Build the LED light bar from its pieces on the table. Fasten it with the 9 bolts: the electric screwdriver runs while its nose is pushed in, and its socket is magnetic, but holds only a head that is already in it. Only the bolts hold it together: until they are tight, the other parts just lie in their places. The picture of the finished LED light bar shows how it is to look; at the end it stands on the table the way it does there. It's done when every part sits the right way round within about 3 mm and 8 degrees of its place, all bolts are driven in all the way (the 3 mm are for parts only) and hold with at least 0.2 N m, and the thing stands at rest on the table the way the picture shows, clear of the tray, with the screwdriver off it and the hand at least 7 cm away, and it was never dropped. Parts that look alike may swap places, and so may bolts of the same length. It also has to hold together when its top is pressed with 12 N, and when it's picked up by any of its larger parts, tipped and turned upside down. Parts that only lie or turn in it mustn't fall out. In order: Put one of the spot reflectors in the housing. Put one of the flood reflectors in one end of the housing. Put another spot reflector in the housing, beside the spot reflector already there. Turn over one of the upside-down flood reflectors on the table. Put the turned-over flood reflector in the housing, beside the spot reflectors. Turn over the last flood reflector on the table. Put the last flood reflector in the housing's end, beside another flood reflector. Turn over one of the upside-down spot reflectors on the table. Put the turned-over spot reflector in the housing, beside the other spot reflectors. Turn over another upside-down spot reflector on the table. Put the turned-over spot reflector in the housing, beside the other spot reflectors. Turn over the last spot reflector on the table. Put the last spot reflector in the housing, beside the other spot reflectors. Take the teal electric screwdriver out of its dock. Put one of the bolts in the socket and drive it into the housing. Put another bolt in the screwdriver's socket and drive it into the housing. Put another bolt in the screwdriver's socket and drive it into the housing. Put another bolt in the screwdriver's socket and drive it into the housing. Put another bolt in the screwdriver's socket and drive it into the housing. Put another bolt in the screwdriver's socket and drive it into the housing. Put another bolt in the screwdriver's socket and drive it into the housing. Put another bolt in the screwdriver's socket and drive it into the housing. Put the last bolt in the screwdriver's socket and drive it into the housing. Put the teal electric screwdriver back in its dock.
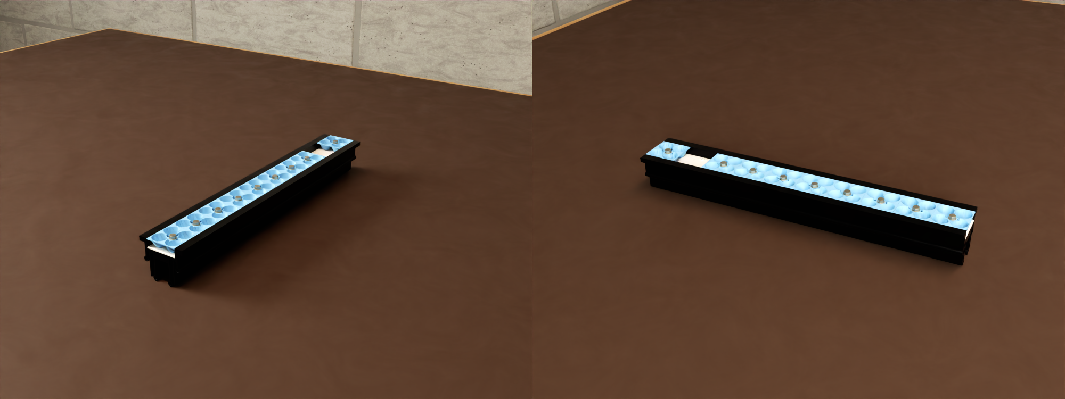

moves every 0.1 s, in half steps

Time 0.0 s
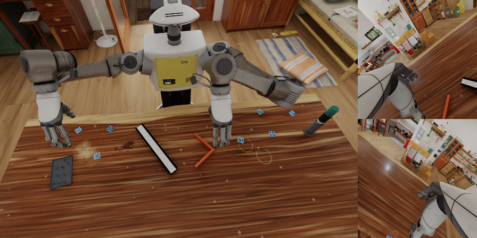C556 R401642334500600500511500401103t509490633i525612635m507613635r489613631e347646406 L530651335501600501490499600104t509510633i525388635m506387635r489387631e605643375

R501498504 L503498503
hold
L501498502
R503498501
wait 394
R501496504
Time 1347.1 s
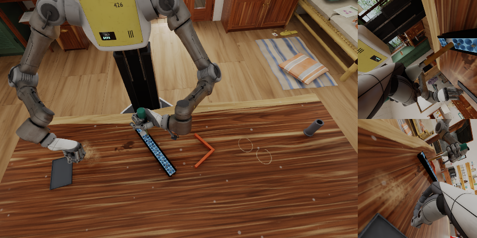C556 R377707328509586450597503524000t519544622i520555624m507548572r489545564e305659419 L443672354411502455545497411000t522436615i522459572m506460572r490463566e537669431

R518492524486488494500 Lm500490492
R517494522486486494500
R517494522486488494500
R517494522486488494500
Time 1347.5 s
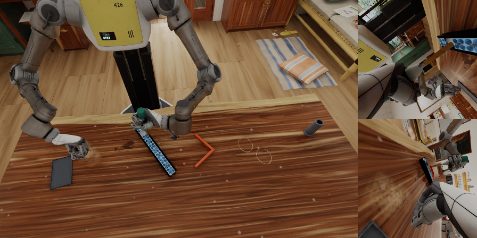C556 R381706331517581443595503532000t519544622i520555624m507548572r489545564e303660424 L443672354411502455545497411000t522436615i522459572m506460572r490463566e537669431

R517492522485488492500
R515492522485486492500
R517492520485486492500
R517494520485488492500
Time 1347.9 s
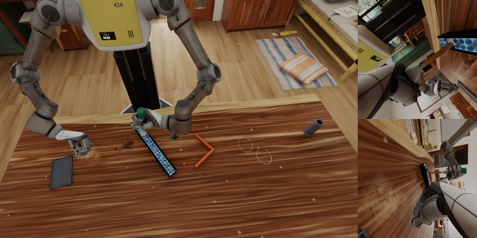C556 R385704336528572436591502541000t519544622i520555624m507548572r489545564e302660428 L443672354411502455545496411000t522436615i522459572m506460572r490463566e537669431

R517494522485488492500
R515494522485488492500 Lm499490492
R515494522484488490500
R517492522486486490500
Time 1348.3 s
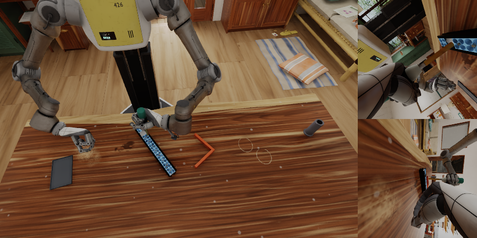C556 R389703340538563432587501549000t519544622i520555624m507548572r489545564e301661432 L443672354411502455545496411000t522436615i522459572m506460572r490463566e537669431

R517492522486486490500
R519492521486488490500 L498488501
R519494521486488490500 L492474501
R519494521486488490500 L479454500501498497500
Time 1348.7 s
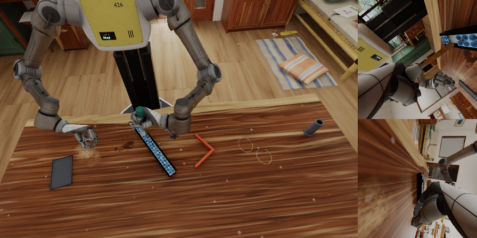C556 R394701344548553430582500557000t519545622i520555624m507548572r489545564e301661435 L442669354411503455545497411000t522436615i522459572m506460572r490463566e537668430

R517494522486488490500 L463438497501496497500i500494490e500486473
R517494522488486489500 L442432495499496498500m500490492
R519494521488486489500 L425436494500494500500
R519494521488488489500 L412450492500494500500e465498455
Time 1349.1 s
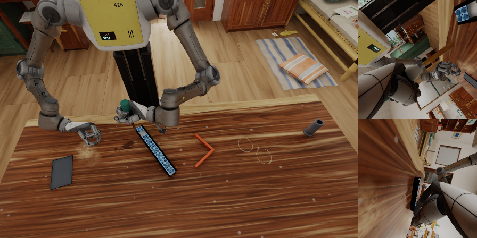C556 R398700348558542430577500564000t519545622i520555624m507548572r489545564e302663438 L428656352412503452548496412000t522436615i521459573m506460572r490463566e534667424

R519494521488488487500 L407462490500494500500
R519494521488488487500t501504498i500496498 L402476489500492500500
R519492519488486487500 L402490487500492500500
R519492519490488488500 L404500488499492498500e440504464
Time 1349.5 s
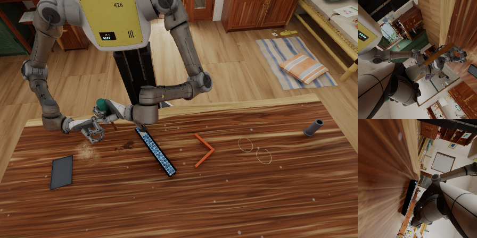C556 R402698352568530433571499571000t519545622i520555623m507548572r489545564e305667440 L408652349415503448552496415000t522436615i521459572m506460572r490463566e523668415

R516494518490488488500 L409504491501492497500m501490492
R513496515493490490500 L429512495i501494490
R510496512494494494500 L458522499500496500500
R509496508497496497500 L482526502
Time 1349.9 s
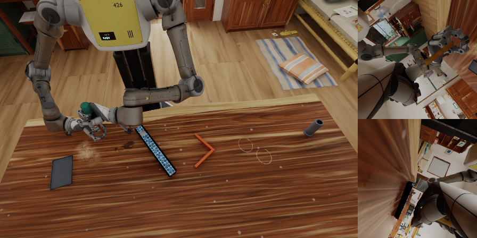C556 R405697354573522435567498575000t519545622i520555623m507548572r489545564e307669442 L394656347416503445555496416000t522436615i522459572m506460572r490463566e513669411

L496522501r499492494
L501512502
hold
Lm500490491
hold
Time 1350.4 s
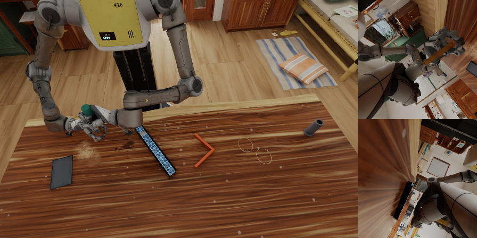C556 R405697354574522436566498575000t519545622i520555623m507548572r489545564e308670442 L394659347417503445555496417000t522436615i522459572m506460572r490463566e511670412

hold
hold
Lm499490492
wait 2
Lr499493493
hold
Rt500504499
hold
Lm500490491
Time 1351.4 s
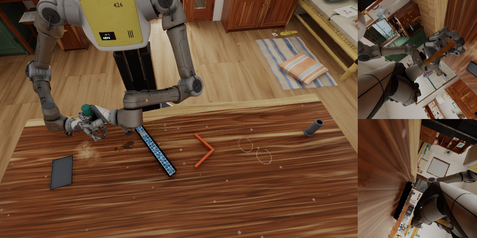C556 R405697354574522436566498575000t519545622i520555624m507548572r489545564e308670442 L394659347417503445555496417000t522436615i522459572m506460572r489463566e511670412

hold
Li500494490
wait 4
Rt500504498 Lm501490492
Rt500504498
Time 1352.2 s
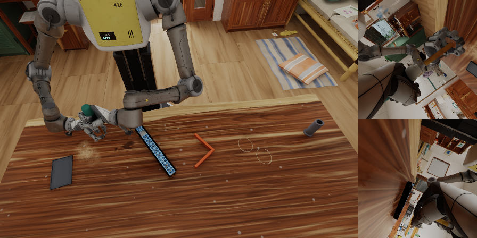C556 R405697354573522436566498575000t519545622i520555624m507548572r489545564e308670442 L394659347417503445555496417000t522436615i521459572m506460572r489463566e511670412

Rt500504498
Rt500504498
hold
Lm500490492
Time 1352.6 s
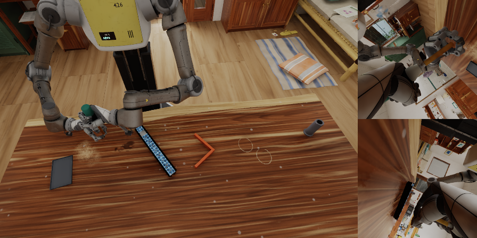C556 R405697354573522436566498575000t519545622i520555624m507548572r489545564e308670442 L394659347417503445555496417000t522436615i521459572m505460572r490463566e511670412

hold
hold
Lr500492493
hold
hold
hold
Lm499490492
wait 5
Rt500504498
Rt500504498 Lm500490492
Lr499492494
Rt500504499
Rt500504499
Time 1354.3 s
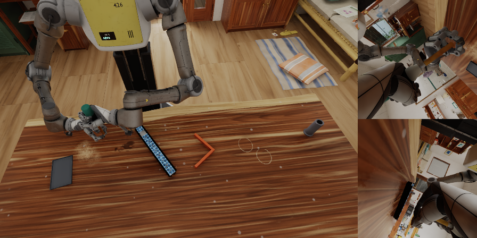C556 R405697354573522436566498575000t519545622i520555624m507548572r489545564e308670442 L394659347417503445555496417000t522436615i521459573m506460572r490463566e511670412

Rt500504499
Rt500504498
Rt500504498 Lm501490491
Rt500504498
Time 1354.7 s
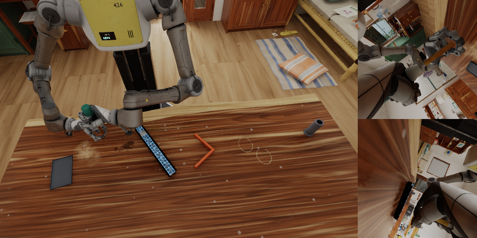C556 R405697354573522436566498575000t519545622i520555624m507548572r489545564e308670442 L394659347417503445555496417000t522436615i521459573m506460572r490463566e511670412

Rt500504498
Rt500504498 Lr499493493
Rt500504498 Li501494489
Rt500504498
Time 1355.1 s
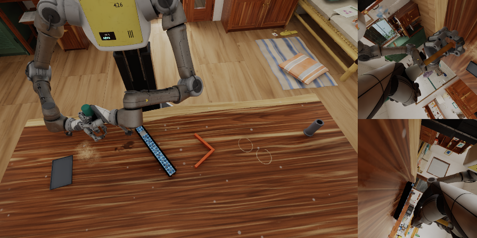C556 R405697354573522436566498575000t519545622i520555624m507548572r489545564e308670442 L394659347417503445555496417000t522436615i522459572m506460572r490463566e511670412

Rt500504498 Lm500490492
Rt500504498
Rt500504499
Rt500504499
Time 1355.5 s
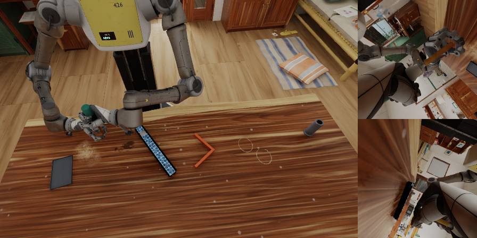C556 R405697354573522436566498575000t519545622i520555624m507548572r489545564e308670442 L394659347417503445555496417000t522436615i522459572m506460572r490463566e511670412

Rt500504499
Rt500504498 Lm499490492
Rt500504498
Rt500504498
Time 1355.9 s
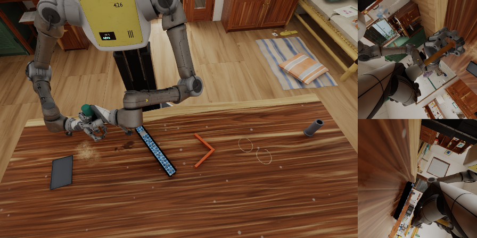C556 R405697354574522436566498575000t519545622i520555624m507548572r489545564e308670442 L394659347417503445555496417000t522436615i522459572m506460572r490463566e511670412

Rt500504498
Rt500504498
Rt500504498
Rt500504498 Li500494490m500490492
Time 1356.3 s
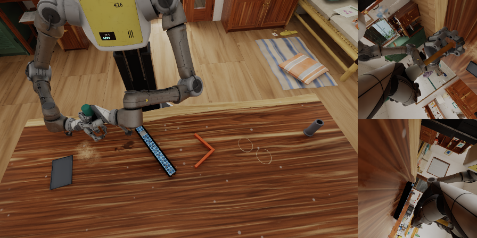C556 R405697354573522436566498575000t519545622i520555624m507548572r489545564e308670442 L394659347417503445555496417000t522436615i522459572m506460572r490463566e511670412

Rt500504498 Lr500492494
Rt500504498
Rt500504499
Rt500504499
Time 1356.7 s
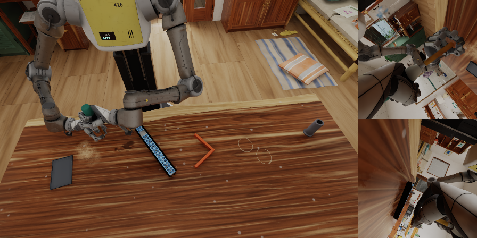C556 R405697354573522436566498575000t519545622i520555624m507548572r489545564e308670442 L394659347417503445555496417000t522436615i522459572m506460572r490463566e511670412

Rt500504499
Rt500504498 L503498503500496500500
R501496502t500504498 L505498503500490500500
Rt500504498 L507496502496480501500
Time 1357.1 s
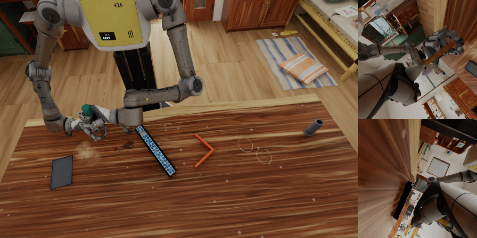C556 R405697354574522436566498575000t519545622i520555624m507548572r489545564e308669442 L395659346419502441559496419000t522436615i522459572m506460572r490463566e512671413

R501494504t500504498 L507496502494472502500
Rt500504498 L509496503492468502500
R503496501t500504498 L510496505491468505500m501490492
Rt500504498 L512496505491470505500r499493493
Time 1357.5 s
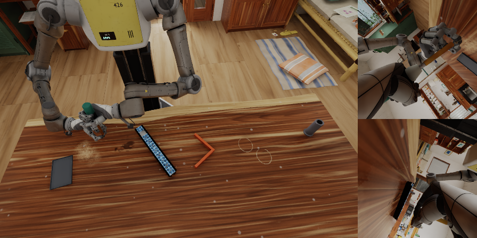C556 R405696354573522436566498575000t519545622i520555624m507548572r489545564e308669442 L397658346434496425575493434000t522436615i522459572m506460572r490463566e511677423

Rt500504498 L509496503493472504500
R501498502t500504498 L508496504495476504500
Rt500504499 L506496505496482501500
Rt500504499
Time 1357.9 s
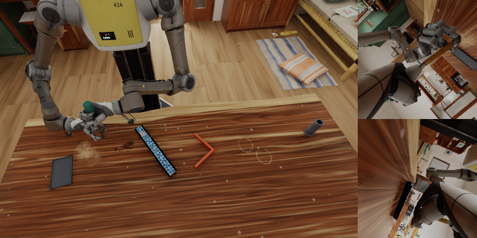C556 R405696354574522436566498575000t519545622i520555624m507548572r489545564e308669442 L398658345445492417584492446000t522436615i522459572m506460572r490463566e504684434

Rt500504499 L503498501m500490491
Rt500504498 L503498501503498501500
Rt500504498 L503498501
R501496504t500504498
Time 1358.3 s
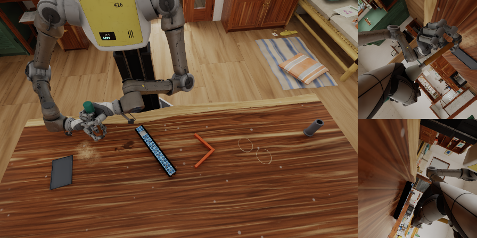C556 R405696354574522436566498575000t519545622i520555624m507548572r489545564e308669442 L398658345446492416584493447000t522436615i522459572m506460572r490463566e502685435

Rt500504498 Lm499490492
Rt500504498
Rt500504498
Rt500504498
Rt500504498
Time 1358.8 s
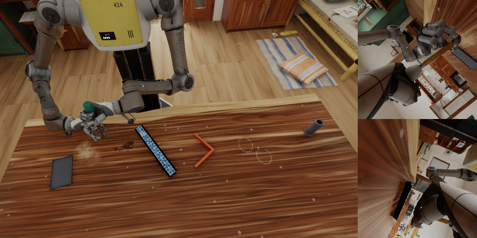C556 R405696355573522436566498575000t519545622i520555624m507548572r489545564e307669442 L398658345446492416584493447000t522436615i522459572m506460572r490463566e502685435

Rt500504498
Rt500504499
Rt500504499 Lm500490492
Rt500504499
